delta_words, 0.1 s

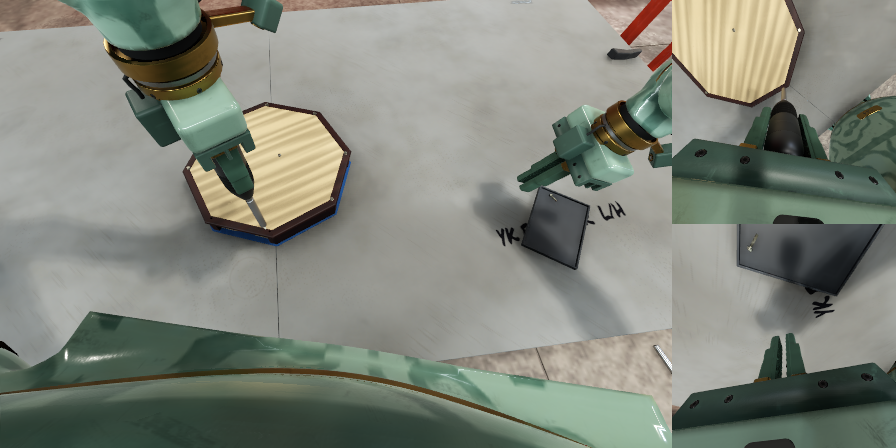R 335 408 276, -33 94 4, -1 4 -100, 8. L -118 264 197, 0 100 0, 55 0 -84, 36. Base. Camera 487, 0 90 43, 100 0 0

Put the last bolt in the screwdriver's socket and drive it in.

R right 19 down 7 away 1 tipaway 6 ccw 22 tipright 4 open 1 L up 1 away 1 close 22 B500500500
